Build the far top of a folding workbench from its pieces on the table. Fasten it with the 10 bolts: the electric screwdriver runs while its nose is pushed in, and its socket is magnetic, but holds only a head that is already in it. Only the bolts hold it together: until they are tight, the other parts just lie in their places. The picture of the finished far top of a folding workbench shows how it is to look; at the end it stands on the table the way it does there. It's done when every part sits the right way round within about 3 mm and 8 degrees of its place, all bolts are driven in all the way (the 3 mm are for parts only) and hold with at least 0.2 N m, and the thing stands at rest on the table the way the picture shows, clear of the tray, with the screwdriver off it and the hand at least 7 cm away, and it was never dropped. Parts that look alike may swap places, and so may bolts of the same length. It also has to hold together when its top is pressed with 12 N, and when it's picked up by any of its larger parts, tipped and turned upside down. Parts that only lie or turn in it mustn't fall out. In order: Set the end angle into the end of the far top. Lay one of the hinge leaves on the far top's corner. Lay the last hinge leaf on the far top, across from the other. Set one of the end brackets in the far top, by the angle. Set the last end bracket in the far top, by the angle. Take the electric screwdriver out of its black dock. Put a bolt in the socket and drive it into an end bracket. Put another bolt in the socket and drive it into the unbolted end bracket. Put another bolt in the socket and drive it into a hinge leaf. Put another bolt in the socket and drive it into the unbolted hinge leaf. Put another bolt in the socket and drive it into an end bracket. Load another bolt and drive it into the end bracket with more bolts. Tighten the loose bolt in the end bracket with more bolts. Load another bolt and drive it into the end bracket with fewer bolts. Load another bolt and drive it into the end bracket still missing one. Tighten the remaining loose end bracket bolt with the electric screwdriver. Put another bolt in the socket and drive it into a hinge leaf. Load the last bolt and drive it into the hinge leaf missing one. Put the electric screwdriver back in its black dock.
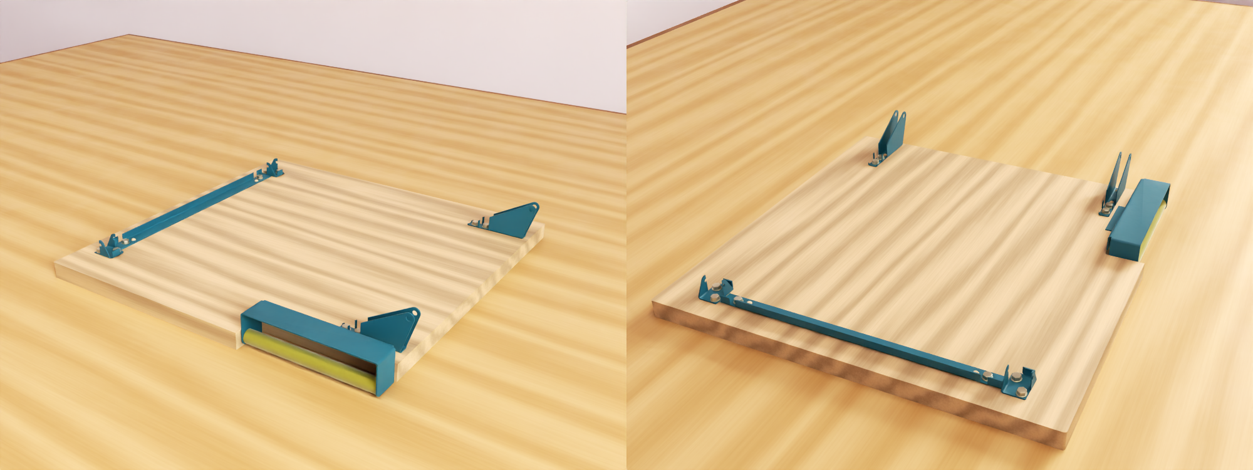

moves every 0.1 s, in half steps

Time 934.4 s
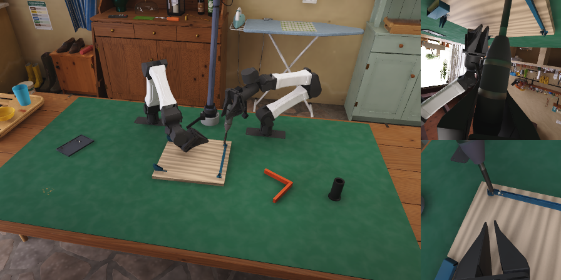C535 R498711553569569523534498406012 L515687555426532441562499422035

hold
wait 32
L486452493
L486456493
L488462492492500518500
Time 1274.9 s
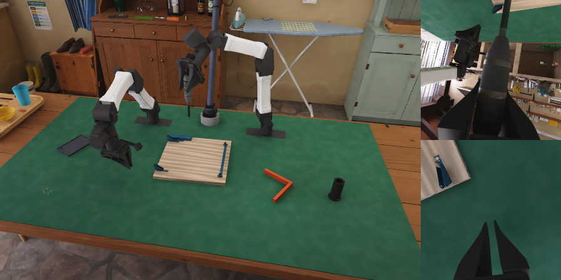C535 R414711502513599490465496406012 L473647544453551428584501446035

R373500511503530505500
R373500518503528505500
R373502526503530503500
R372502532503530503500
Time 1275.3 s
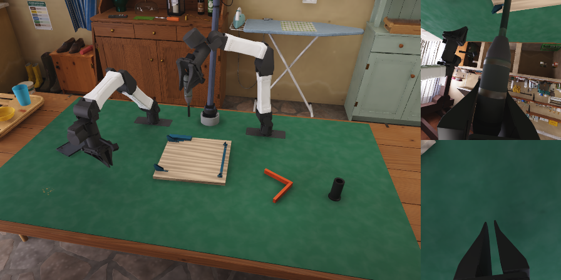C535 R392711505508599490450495414012 L473647544453551428584501446035

R374502540503530503500
R378502543503528505500
R382502548505528505500
R385502554505528503500
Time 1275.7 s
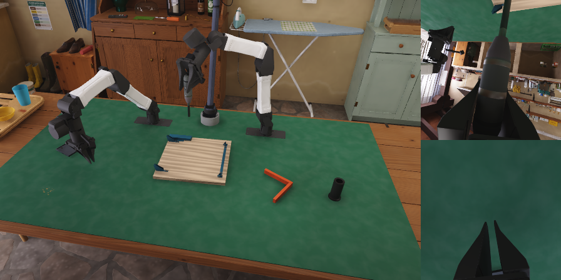C535 R371711512504599490436495424012 L473647544453551428584501446035

R386502560505528503500
R390502567505528503500
R391502573505530503500
R396502578505530503500
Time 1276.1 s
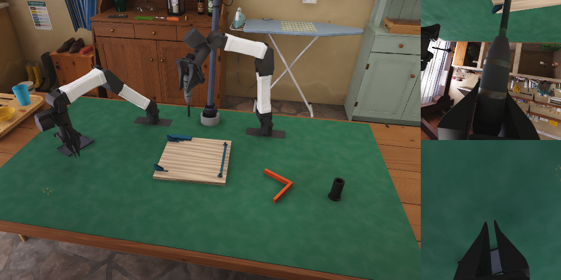C535 R352711522500600492424495435012 L473647544453551428584501446035

R400504583505528503500
R404504587505528503500
R409502590505528503500
R412502593504528501500
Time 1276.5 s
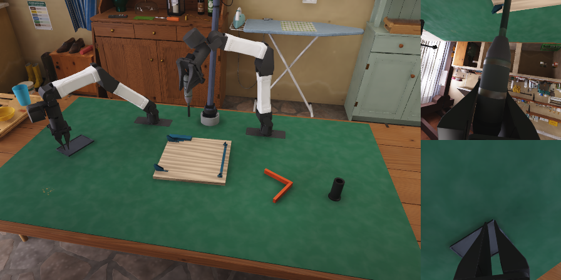C535 R335711537497600495414495449012 L473647544453551428584501446035

R420504591504526501500
R427510588504526501500
R446520571504520501500
R466532550502514502500
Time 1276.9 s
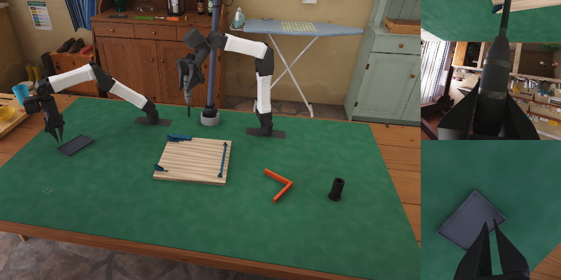C535 R322712551495600498408495462012 L473647544453551428584501446035

R482538531
R493536516
R497522507
hold
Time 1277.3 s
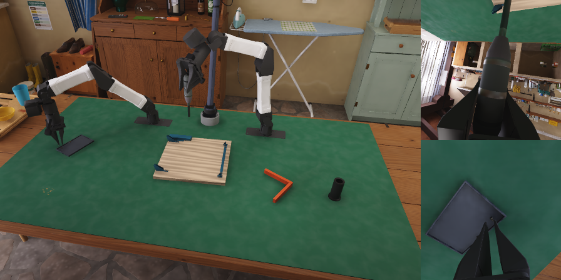C535 R320718555496600498406495465012 L473647544453551428584501446035

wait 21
L494462493
hold
hold
hold
hold
R498500502500490502500
R500508502502474500500
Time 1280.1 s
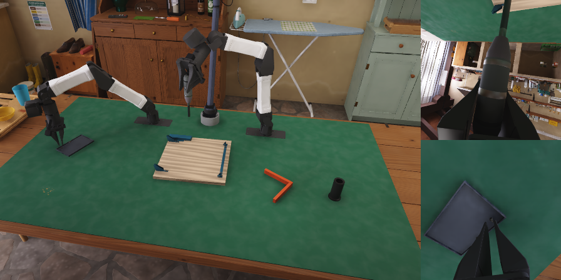C535 R320719555495600498407495464012 L473647544453551428584501446035

R502516500502462500500
R497526497502458502500
R500532500502466502500
R502532500502480500500
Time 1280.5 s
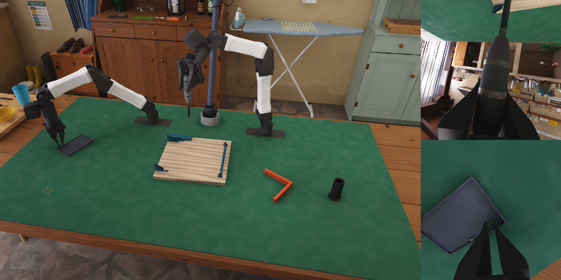C535 R321722554495600498417495444012 L473647544453551428584501446035

R502528500
R504522501502496498500
R504518499
hold
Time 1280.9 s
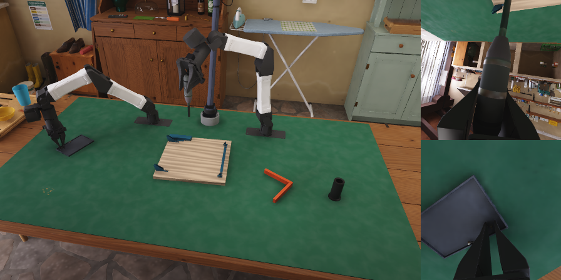C535 R321724555495600498419495441012 L473647544453551428584501446035

R502512500502500498488
hold
R506512499502498498500
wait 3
R504504499502500498500
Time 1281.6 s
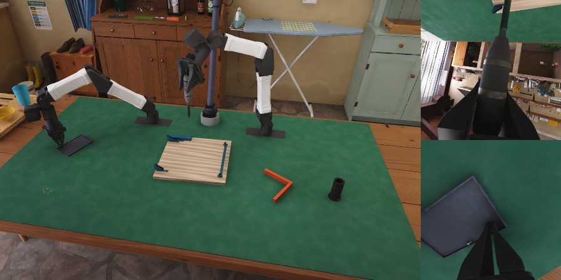C535 R320724554495600498419495441006 L473647544453551428584501446035

R504490499500502500500
R514482499500516500500
R529482500498536500500
R539488502498544500500
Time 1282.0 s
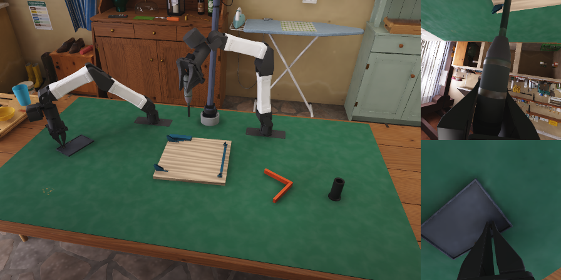C535 R324723555496600499413496452006 L473647544453551428584501446035

R533496503497538503500
R521508502498524502500
R511516502500512500500
R504518501
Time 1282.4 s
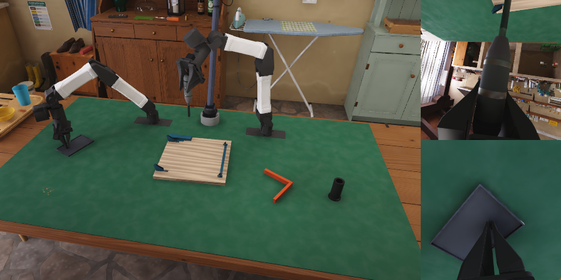C535 R327724555496600498407495464006 L473647544453551428584501446035

hold
R503508497500500500514
R504508499500500500507
hold
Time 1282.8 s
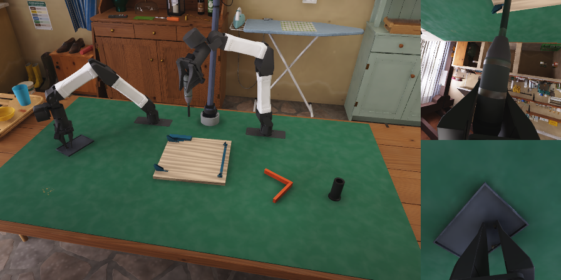C535 R328724556497600499407497464020 L473647544453551428584501446035

hold
hold
hold
hold
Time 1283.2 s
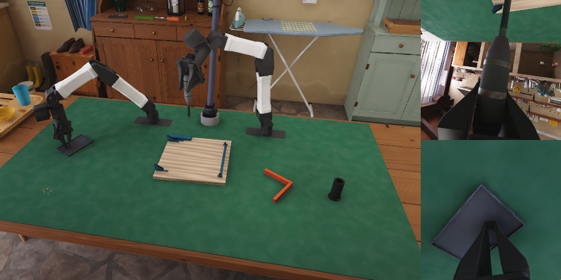C535 R327724555496600498407495464013 L473647544453551428584501446035

hold
hold
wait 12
R500502500
R498490502500500500503
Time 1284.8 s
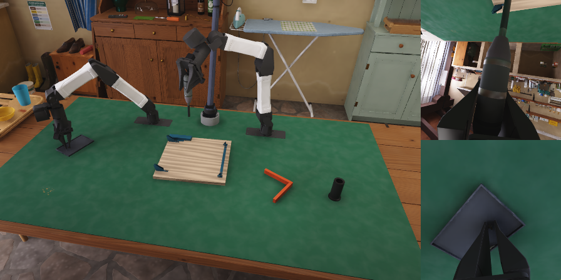C535 R327724555496600498407495464013 L473647544453551428584501446035

R495478505
R488464511500500502495
R485462516501502504500
R486468519
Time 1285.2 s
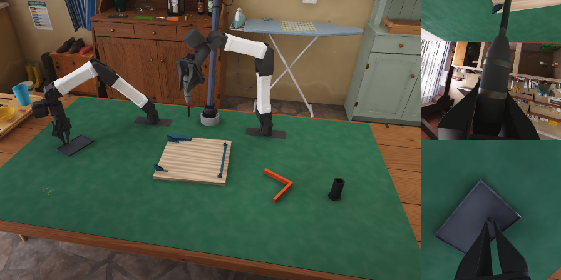C535 R326720557496600498407495465011 L473647544453551428584501446035

R491478516
hold
hold
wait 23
R496494501500494502500
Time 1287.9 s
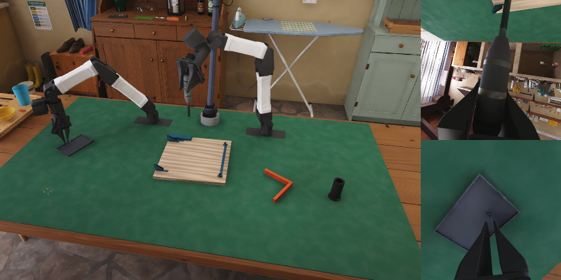C535 R326719558496600499406495465011 L473647544453551428584501446035

R498504500500480502500
R498516500500468502500
R504530499502464500500
R504536501503472497500
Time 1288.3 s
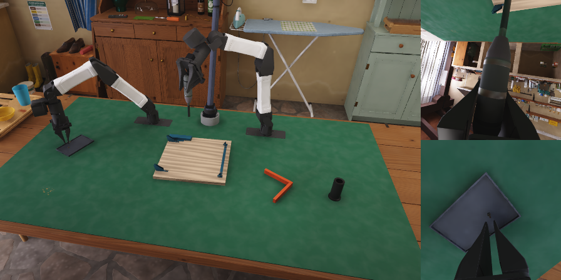C535 R326721558495600498413495451011 L473647544453551428584501446035

R502532502502482498500
R502524500
R501516496500496500500
R502514500
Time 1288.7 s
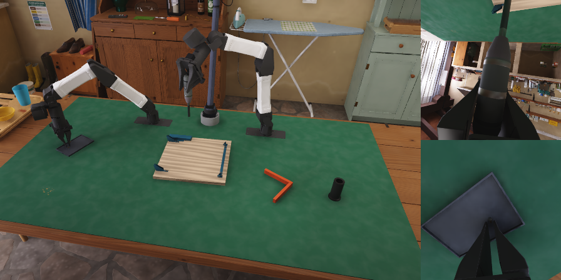C535 R326724558496600498417496445011 L473647544453551428584501446035

hold
R504512499502498498489
R506512499
R506512501502500498500
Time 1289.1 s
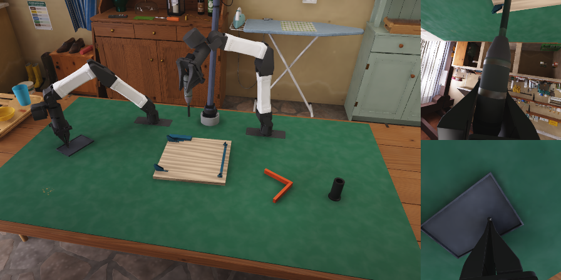C535 R326724558495600498417495445001 L473647544453551428584501446035

hold
hold
hold
hold
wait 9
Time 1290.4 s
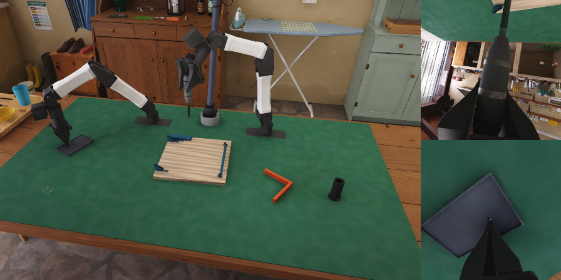C535 R326724558495600498417495445001 L473647544453551428584501446035

hold
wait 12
R504504501
R502488500500500500500
R502468498
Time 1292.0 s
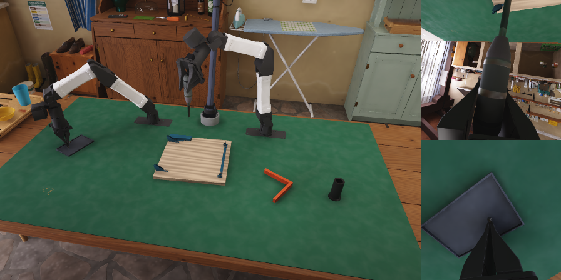C535 R326724558496600498416496445001 L473647544453551428584501446035

R501448496
R504430489498498502500
R509420484497496503500
R526424470494490499500
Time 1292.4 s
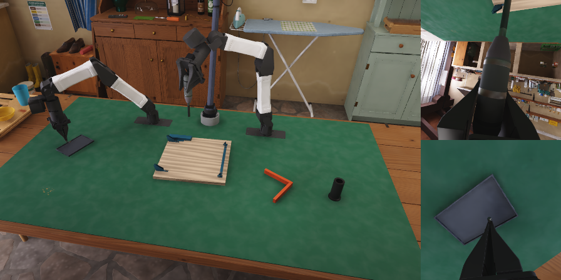C535 R327713557496600498417495444001 L473647544453551428584501446035

R552444450489484494500
R576462434485478489500
R590472423483474489500
R600478423483472487500
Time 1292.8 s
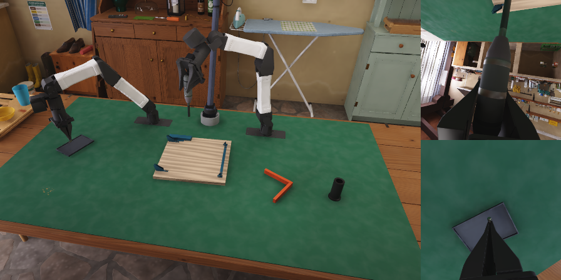C535 R340707545502599489425495434001 L473647544453551428584501446035

R609480427484470485500
R614482432484470485500
R617482437484470485500
R621482445484470483500
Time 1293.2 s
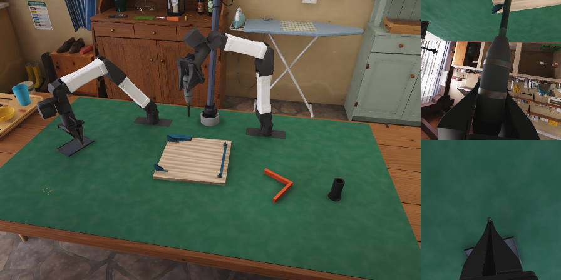C535 R359705534514597482437495423001 L473647544453551428584501446035

R622482451486470483500
R626482456486470481500
R627482462487470480500
R629482470487470480500
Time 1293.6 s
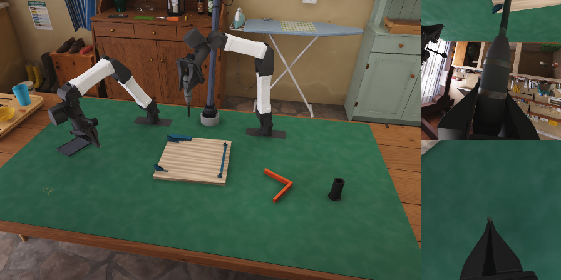C535 R381702526529593478451495413001 L473647544453551428584501446035

R628482476487470480500
R630482484489472478500
R631482492489472478500
R633480500491470477500
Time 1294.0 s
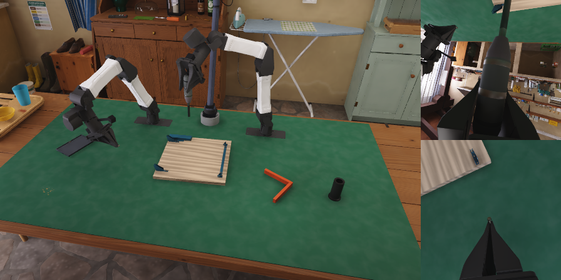C535 R403699523545587479466495406001 L473647544453551428584501446035

R632480506491470477500
R630480513491470475500
R631482520492470475500
R629480529494470475500
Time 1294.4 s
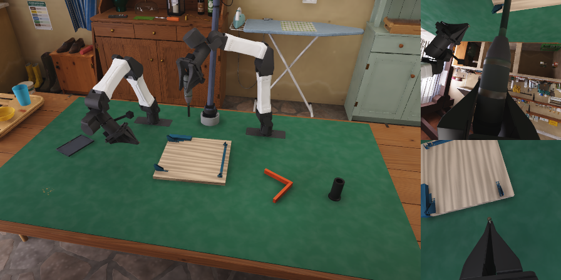C535 R425696526560578485482495402001 L473647544453551428584501446035

R629478535496470474500
R624478544498470472500
R622478553498470472500
R618478562500470471500
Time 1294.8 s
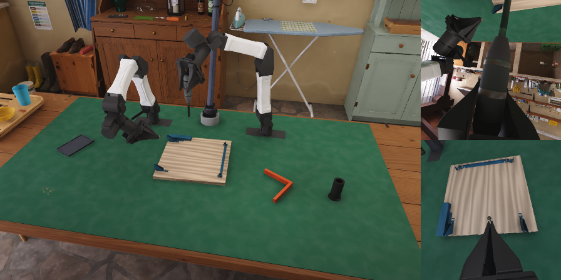C535 R447693533574567496499495400001 L473647544453551428584501446035

R613478569502470471500
R607478575504470471500
R602478582504470471500
R594478582504474472500
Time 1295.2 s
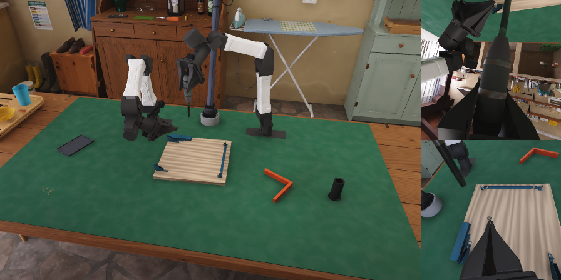C535 R465690546584553512516497401001 L473647544453551428584501446035

R581482570505478478500
R563486552505486485500
R546492533502492491500
R529494518501496496500
